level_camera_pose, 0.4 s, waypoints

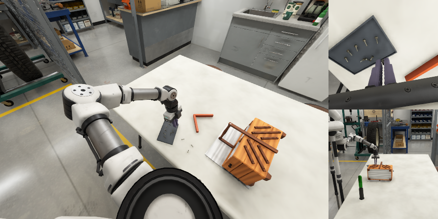R 68 624 422, 20 97 -16, 62 0 78, 6. Base. Head 5 49. Camera 667, 0 76 65, 100 0 0
R517656356520597484562500578006 B500500500 E500500

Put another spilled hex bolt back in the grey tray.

R515661357521597484559500581006
